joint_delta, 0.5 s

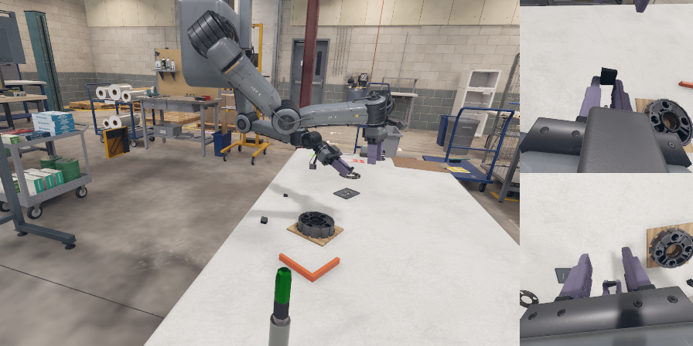R joints 40 -13 7 64 -63 -108 -82, 608 -110 258, 9 -3 -100, -58 -82 -3, 44. L joints 2 5 -27 91 -17 -24 7, 531 -45 181, 67 -60 -43, -66 -75 1, 19. Torso joints 557. Base. Camera 282 -1144 549, -9 94 -34, 99 10 4

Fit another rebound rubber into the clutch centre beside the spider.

R495501491499498507503500 L576447489377526606467492 B500500500
